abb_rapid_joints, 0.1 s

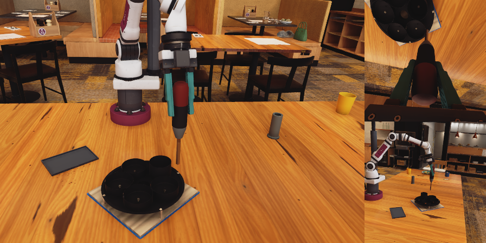R joints -17 30 77 -20 66 -11, 505 144 255, 30 7 -95, -19 98 1, 37. Camera 1101 59 519, -89 13 -44, 13 99 4
MoveAbsJ [-16.6,29.6,76.8,-19.9,65.9,-11.3], vmax, fine, tool0;
g_MoveTo 37.1;

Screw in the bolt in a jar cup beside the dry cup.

MoveAbsJ [-12.8,32.6,74.6,-19.6,64.1,-10.4], vmax, fine, tool0;
g_MoveTo 27.0;
